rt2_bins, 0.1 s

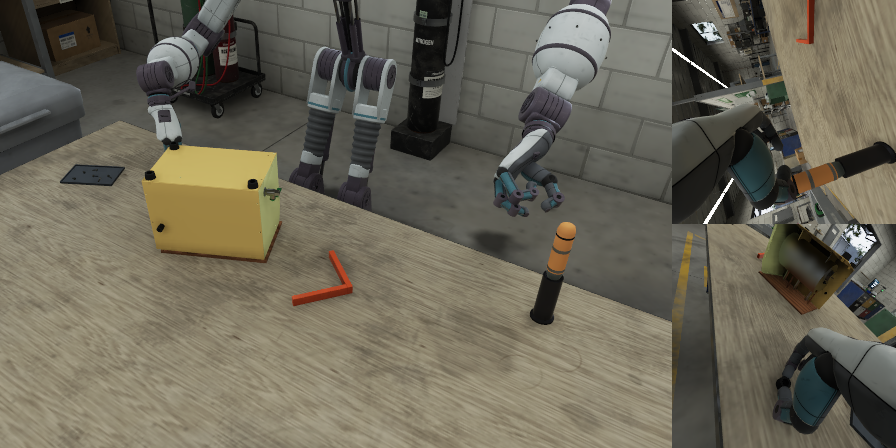R 523 -254 1, 0 0 -100, 73 68 0, 7, tips 24 37 133, 28 73 135, 9 55 79. L 616 770 223, 64 66 -39, -72 70 0, 16, tips 24 -33 133, 25 -84 135, 8 -54 93. Base. Camera 1609 871 856, -71 -39 -58, -48 88 0

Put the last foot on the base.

0 127 128 131 128 128 128 255 128 128 128 128 128 128 128 128 128 128 128 128 128 128 128 220 128 128 128 128 128 128 128 128 128 128 128 128
